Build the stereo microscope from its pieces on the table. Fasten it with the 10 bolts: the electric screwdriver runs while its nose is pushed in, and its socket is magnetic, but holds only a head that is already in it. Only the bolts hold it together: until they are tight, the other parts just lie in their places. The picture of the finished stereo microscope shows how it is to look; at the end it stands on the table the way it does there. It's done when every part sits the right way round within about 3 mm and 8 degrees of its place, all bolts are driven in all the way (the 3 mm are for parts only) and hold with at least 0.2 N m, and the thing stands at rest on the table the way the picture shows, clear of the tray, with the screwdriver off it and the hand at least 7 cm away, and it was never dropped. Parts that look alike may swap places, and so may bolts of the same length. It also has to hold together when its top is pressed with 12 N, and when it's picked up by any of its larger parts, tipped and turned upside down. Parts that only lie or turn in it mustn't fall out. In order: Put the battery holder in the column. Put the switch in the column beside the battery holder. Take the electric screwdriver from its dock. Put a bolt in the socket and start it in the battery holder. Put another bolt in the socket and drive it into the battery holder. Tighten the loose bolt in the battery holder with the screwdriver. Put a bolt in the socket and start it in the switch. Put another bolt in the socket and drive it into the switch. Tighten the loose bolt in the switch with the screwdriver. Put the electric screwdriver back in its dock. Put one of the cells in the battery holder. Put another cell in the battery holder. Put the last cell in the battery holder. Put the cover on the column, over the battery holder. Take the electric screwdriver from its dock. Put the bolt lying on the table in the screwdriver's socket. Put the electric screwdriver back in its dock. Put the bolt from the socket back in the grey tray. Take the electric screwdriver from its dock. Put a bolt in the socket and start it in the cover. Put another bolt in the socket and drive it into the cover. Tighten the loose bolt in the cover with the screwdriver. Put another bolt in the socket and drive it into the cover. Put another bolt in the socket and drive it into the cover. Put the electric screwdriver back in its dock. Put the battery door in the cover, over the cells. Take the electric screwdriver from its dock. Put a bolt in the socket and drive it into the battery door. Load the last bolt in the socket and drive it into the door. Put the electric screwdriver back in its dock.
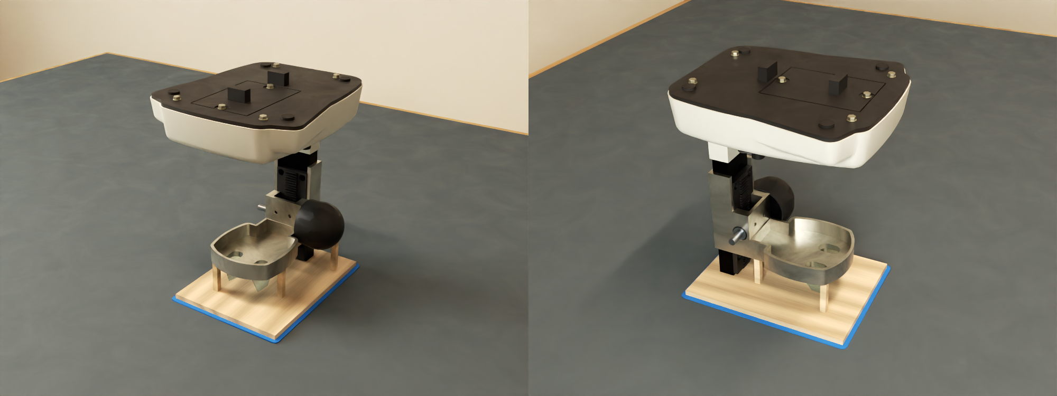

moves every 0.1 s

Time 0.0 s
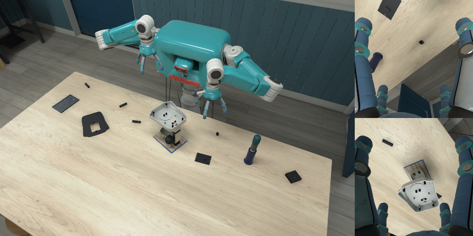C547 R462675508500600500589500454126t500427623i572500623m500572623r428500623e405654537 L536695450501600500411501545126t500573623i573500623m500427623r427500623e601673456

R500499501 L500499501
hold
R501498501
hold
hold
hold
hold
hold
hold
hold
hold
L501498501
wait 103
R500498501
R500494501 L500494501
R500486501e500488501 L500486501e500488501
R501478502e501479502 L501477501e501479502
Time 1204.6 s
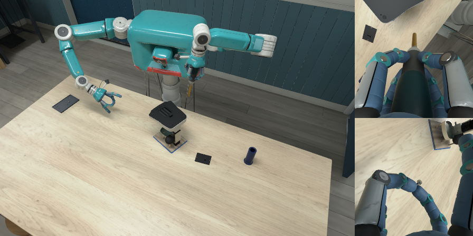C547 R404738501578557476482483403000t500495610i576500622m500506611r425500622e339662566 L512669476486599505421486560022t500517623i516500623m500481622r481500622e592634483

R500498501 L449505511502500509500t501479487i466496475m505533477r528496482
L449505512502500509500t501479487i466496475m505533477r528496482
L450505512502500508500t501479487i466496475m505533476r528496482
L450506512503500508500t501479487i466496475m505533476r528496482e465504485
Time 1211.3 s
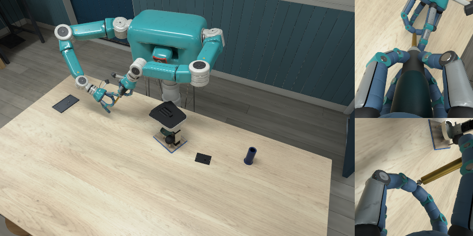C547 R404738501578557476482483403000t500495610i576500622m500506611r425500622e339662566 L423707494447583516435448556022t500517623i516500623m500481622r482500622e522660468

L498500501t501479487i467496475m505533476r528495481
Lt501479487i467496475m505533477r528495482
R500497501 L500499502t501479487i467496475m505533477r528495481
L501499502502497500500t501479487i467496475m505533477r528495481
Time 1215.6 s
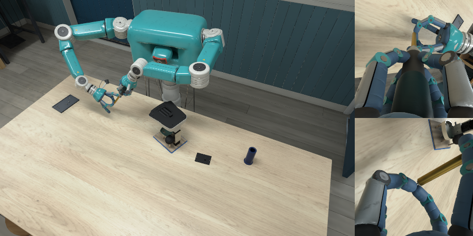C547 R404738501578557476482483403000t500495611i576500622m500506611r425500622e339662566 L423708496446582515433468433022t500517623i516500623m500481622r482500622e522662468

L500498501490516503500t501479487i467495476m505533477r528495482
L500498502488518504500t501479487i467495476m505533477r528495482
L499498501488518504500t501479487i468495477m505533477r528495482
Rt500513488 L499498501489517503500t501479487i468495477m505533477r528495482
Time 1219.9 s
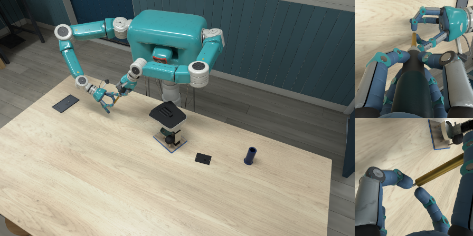C547 R404738501578557476482483403011t500488611i582500619m500511610r419500619e339662566 L423708496446583515418452469022t500517623i516500623m500481622r482500622e521661469

Ri512500491m500501501r488500492 Lt501479488i467495476m505533477r528494482
Ri509500493r490500493 Lt501479487i467495476m505533477r528494482
Rr493500494 L501496500t501479487i467495476m505533477r528494482
R499497502 L503495500t501479488i467495476m505533477r528494482
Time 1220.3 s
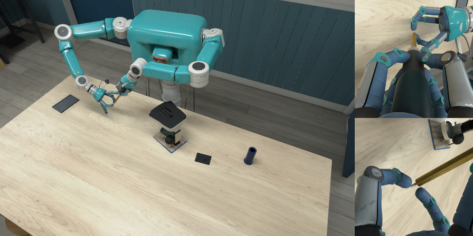C547 R404738501578557476482483403012t500487611i595500610m500512611r405500610e339662566 L423708496446583515418452469022t500517623i516500623m500481622r482500622e521661469

R492493504500500501500 L506489499t501479488i467495476m505533477r528494482
R484489506i501500499 L511483497499501500500t501479488i467495476m505533477r528494482
R475492512499498505500r498500498 L518476492496506497500t501479487i467495475m505533476r528494482
R467498518497495510500r498500498 L524471486492511494500t501479487i467495475m505533476r528494482
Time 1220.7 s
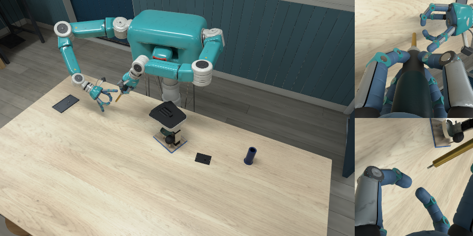C547 R397735503577560476484482403012t500487611i596500609m500513611r408500612e339659570 L427702494448584515416453474022t500517623i516500623m500481622r482500622e525657467

R460504523496493515500r498500498 L529466479488516491500t501479487i467495476m505533477r528494482
R455509525496492517500r498500498 L533465475486519488500t501479487i467495476m505533477r528494482
R453510525497491517500 L532465473486521487500t501479487i467495475m505533477r528494482
R452510525497491517500 L530467473487522487500t501479487i467495475m505533477r528494482
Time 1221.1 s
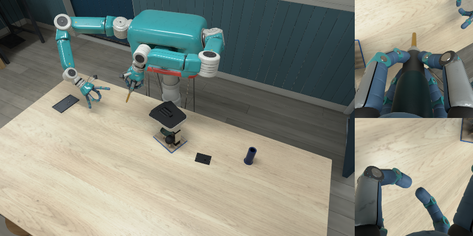C547 R378739513563575481500475403012t500487611i596500608m500512611r410500614e338653579 L441689483466593510406465506022t500517623i516500623m500481622r482500622e531645467

R453510524498490517500 L530467473489523486500t501479487i467495475m504533477r528494482
R455510522499490517500 L532467473490524486500t501479487i467495475m504533477r528494482
R455510521499490517500 L534471472491524485500t501479487i467495475m504533477r528494482
R455510524499489516500 L535478472492524484500t501479487i467495475m504533477r528494482
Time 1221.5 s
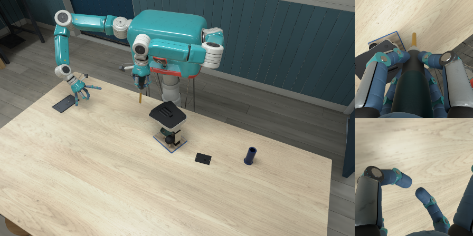C547 R357745523545588486521474406012t500487611i596500608m500512611r410500614e338650585 L455676471488599504410488543022t500517623i516500623m500481622r482500622e533636469

R454510525500489516500 L528490479495519487500t501479487i467495475m504533476r528494482
R454510525500488516500 L518501487497512492500t501479487i467495475m504533476r528494482
R455510525501488516500 L509503494498506496500t501479487i467495475m504533476r528494482
R455510526502488516500 Lt501479487i467495475m504533476r528494482
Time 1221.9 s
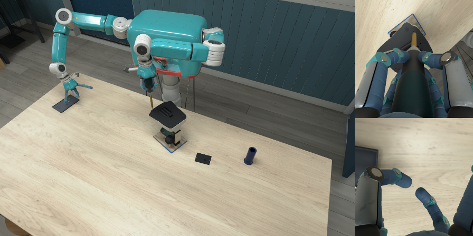C547 R339750532528596492540480411012t500487611i596500608m500512611r410500614e338650589 L464675465502600500420502560022t500517623i516500623m500481622r482500622e535634469

R456513526502488516500 Lt501479487i467495475m504533476r528494482
R456516525503489515500 L500498501t501479487i467495475m504533476r528494482
R462515520503491512500 Lt501479487i467495475m504533476r528494482
R471512515502492510500 Lt501479487i467495475m504533476r528494482
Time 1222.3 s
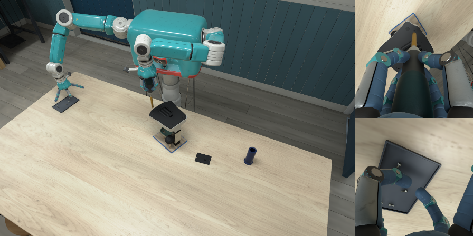C547 R319756543507600499558495419012t500487611i596500608m500512611r410500614e338652590 L464675464502600499420502560022t500517623i516500623m500481622r482500622e535634469

R484506508501495506500 Lt501479487i467495475m504533476r528494482
R494501503 Lt501479487i467495475m504533476r528494482
Lt501479487i467495475m504533476r528494482
R501498501 Lt501479487i467495475m504533476r528494482
Lt501479487i467495475m504533476r528494482
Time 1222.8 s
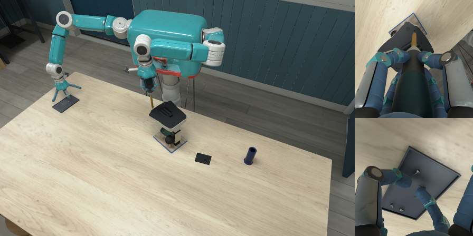C547 R313759546500600500563500422012t500487611i596500608m500512611r410500614e338653589 L464675464502600499420502560022t500517623i516500623m500481622r482500622e535634469

Lt501479487i467495475m504533476r528494482
Lt501479487i467495475m504533476r528494482
Lt501479487i467495475m504533476r528494482
Lt501479487i467495475m504533476r528494482
Lt501479487i467495475m504533476r528494482
Lt501479487i467495475m504533476r528494482
Lt501479487i467495475m504533476r528494482
Lt501479487i467495475m504533476r528494482
Lt501479487i467495475m504533476r528494482
Lt501479487i467495475m504533476r528494482
Lt501479487i467495475m504533476r528494482
Lt501479487i467495475m504533476r528494482
Lt501479487i467495475m504533476r528494482
Lt501479487i467495475m504533476r528494482
L501500502t501479487i467495475m504533476r528494482
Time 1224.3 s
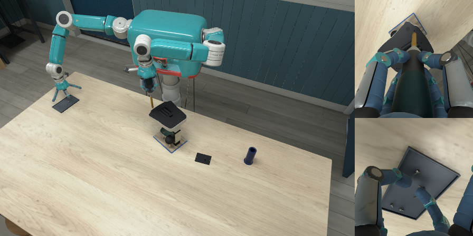C547 R313759546500600500563500422012t500487611i596500608m500512611r410500614e338653589 L464675464502600499420502560022t500517623i516500623m500481622r482500622e535634469

L501503502t501479487i467495475m504533476r528494482
L501504502t501479487i467495475m504533476r528494482
L501504502t501479487i467495475m504533476r528494482
Lt501479487i467495475m504533476r528494482
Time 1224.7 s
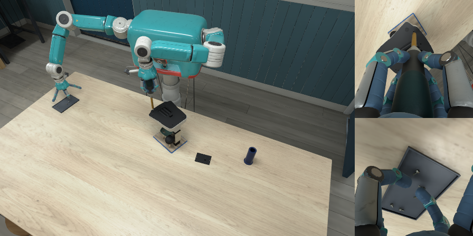C547 R313759546500600500563500422012t500487611i596500608m500512611r410500614e338653589 L464678465502600499420502560022t500517623i516500623m500481622r482500622e535636469

L501499501t501479487i467495475m504533476r528494482
Lt501479487i467495475m504533476r528494482
Lt501479487i467495475m504533476r528494482
Lt501479487i467495475m504533476r528494482
Lt501479487i467495475m504533476r528494482
Lt501479487i467495475m504533476r528494482
Lt501479487i467495475m504533476r528494482
Lt501479487i467495475m504533476r528494482
Lt501479487i467495475m504533476r528494482
Lt501479487i467495475m504533476r528494482
Lt501479487i467495475m504533476r528494482
Lt501479487i467495475m504533476r528494482
Lt501479487i467495475m504533476r528494482
Lt501479487i467495475m504533476r528494482
Lt501479487i467495475m504533476r528494482
Lt501479487i467495475m504533476r528494482
L501499500t501479487i467495475m504533476r528494482
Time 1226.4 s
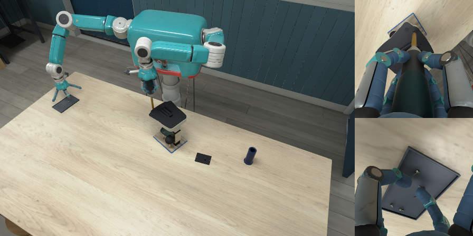C547 R313759546500600500563500422012t500487611i596500608m500512611r410500614e338653589 L465678465502600499420502560022t500517623i516500623m500481622r482500622e535636469

L501501500t501479487i467495475m504533476r528494482
L501501499t501479487i467495475m504533476r528494482
L501500499t501479487i467495475m504533476r528494482
L501500500t501479487i467495475m504533476r528494482
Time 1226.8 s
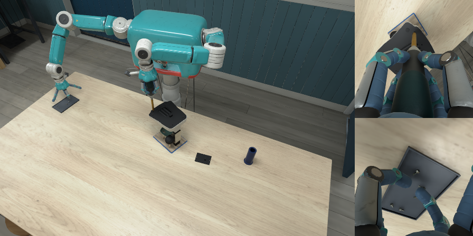C547 R313759546500600500563500422012t500487611i596500608m500512611r410500614e338653589 L465680464502600499420502560022t500517623i516500623m500481622r482500622e536637469

L501501501t501479487i467495475m504533476r528494482
L500500501t501479487i467495475m504533476r528494482
L500500501t501479487i467495475m504533476r528494482
L500500501t501479487i467495475m504533477r528494482
L500498501t501479487i467495475m504533477r528494482
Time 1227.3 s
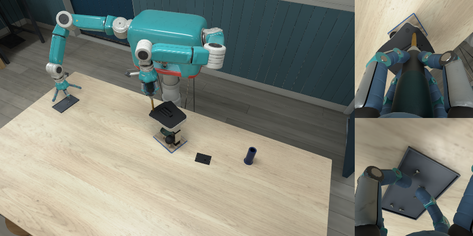C547 R313759546500600500563500422012t500487611i596500608m500512611r410500614e338653589 L465681464502600499420502560022t500517623i516500623m500481622r482500622e536637468

Lt501479487i467495476m504533477r528494482
Lt501479487i467495476m504533477r528494482
L501498501t501479487i467495475m504533477r528494482
Lt501479487i467495475m504533477r528494482
Lt501479487i467495476m504533477r528494482
Lt501479487i467495476m504533477r528494482
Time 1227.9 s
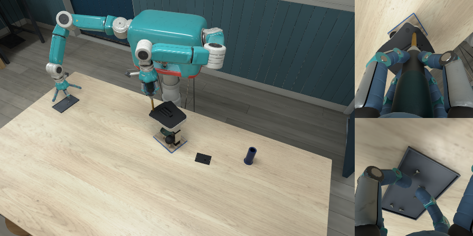C547 R313759546500600500563500422012t500487611i596500608m500512611r410500614e338653589 L465681464502600499420502560022t500517623i516500623m500481622r482500622e536637468

Lt501479487i467495476m504533477r528494482
Lt501479487i467495476m504533477r528494482
Lt501479487i467495476m504533477r528494482
Lt501479487i467495476m504533477r528494482
L500496501t501479487i467495476m504533477r528494482
L500495502t501479487i467495476m504533477r528494482
L499494502t501479487i467495475m504533476r528494482
L499494502t501479487i467495475m504533476r528494482
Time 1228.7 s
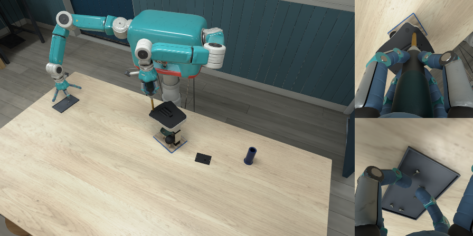C547 R313759546500600500563500422012t500487611i596500608m500512611r410500614e338653589 L465680464502600499420502560022t500517623i516500623m500481622r482500622e535637469

L499495502t501479487i467495476m504533477r528494482
Lt501479487i467494476m504533477r528494482
Lt501479487i467494476m504533477r528494482
Lt501479487i467494475m504533476r528494482
Lt501479487i467494475m504533476r528494482
Lt501479487i467494476m504533477r528494482
L501499501t501479487i467494476m504533477r528494482
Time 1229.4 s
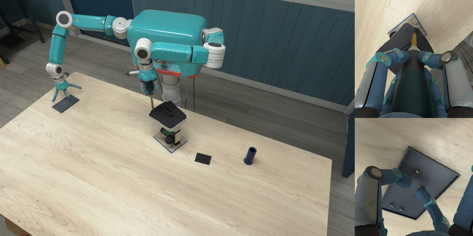C547 R313759546500600500563500422012t500487611i596500608m500512611r410500614e338653589 L464679464502600499420502560022t500517623i516500623m500481622r482500622e535637469

L501500501t501479487i467494476m504533477r528494482
L501501501t501479487i467494475m504533476r528494482
L501500501t501479487i467494475m504533476r528494482
L501500502t501479487i467494476m504533477r528494482
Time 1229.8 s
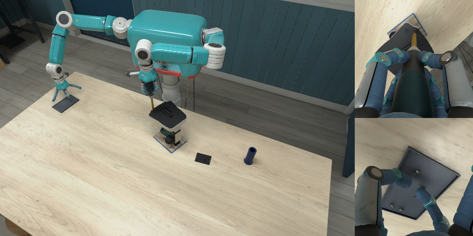C547 R313759546500600500563500422012t500487611i596500608m500512611r410500614e338653589 L465681465502600499420502560022t500517623i516500623m500481622r482500622e535637468

L500500501t501479487i467494476m504533477r528494482
L500498501t501479487i468494476m504533477r528494482
Lt501479487i467494476m504533477r528494482
Lt501479487i467494476m504533477r528494482
Lt501479487i467494476m504533477r528494482
Lt501479487i467494476m504533477r528494482
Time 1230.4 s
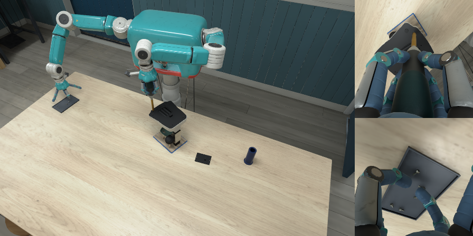C547 R313759546500600500563500422012t500487611i596500608m500512611r410500614e338653589 L465681465502600499420503560022t500517623i516500623m500481622r482500622e535637468

Lt501479487i467494476m504533477r528494482
Lt501479487i467494476m504533477r528494482
Lt501479487i467494476m504533477r528494482
Lt501479487i467494476m504533477r528494482
Lt501479487i467494476m504533477r528494482
Lt501479487i467494476m504533477r528494482
L501497500t501479487i467494476m504533477r528494482
Lt501479487i467494476m504533477r528494482
L500496501t501479487i467494475m504533476r528494482
Lt501479488i467494476m504533477r528494482
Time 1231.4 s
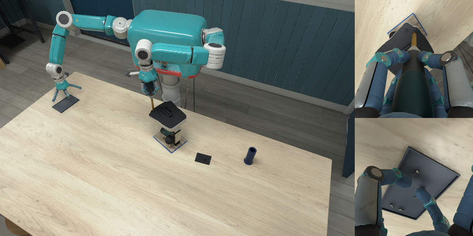C547 R313759546500600500563500422012t500487611i596500608m500512611r410500614e338653589 L465681465502600499420502560022t500517623i516500623m500481622r482500622e535637468

L500496501t501479487i467494476m504533477r528494482
Lt501479487i467494476m504533477r528494482
Lt501479487i467494475m504533476r528494482
Li467494476m504533477r528494482
Lt501479487i467494476m504533477r528494482
Lt501479487i467494476m504533477r528494482
L500499501i467494476m504533477r528494482
L500500501i467494476m504533477r528494482
L501501501i467494476m504533477r528494482
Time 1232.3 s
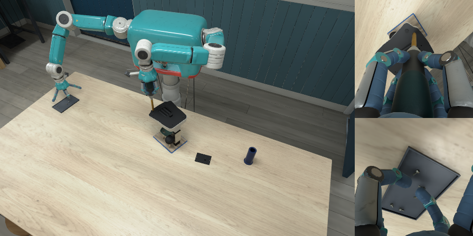C547 R313759546500600500563500422012t500487611i596500608m500512611r410500614e338653589 L464681464502600499420502560022t500517623i516500623m500481622r482500622e535637468

L500498501t501479487i467494476m504533477r528494482
Lt501479487i467494476m504533477r528494482
Lt501479487i467494476m503533477r528494482
L501498501i467494476m503533477r528494482
Li467494476m503533477r528494482
